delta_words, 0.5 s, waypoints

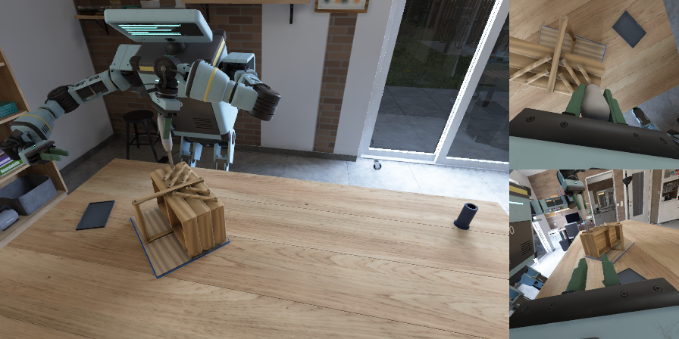R -720 509 886, 98 3 -22, -22 0 -98, 26. L -303 392 832, -20 97 -15, -61 0 80, 33. Base. Camera 1468, 0 54 84, 100 0 0

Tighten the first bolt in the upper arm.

R right 0 tipaway 0 L up 8 near 1 tipaway 0 close 33 B500500500
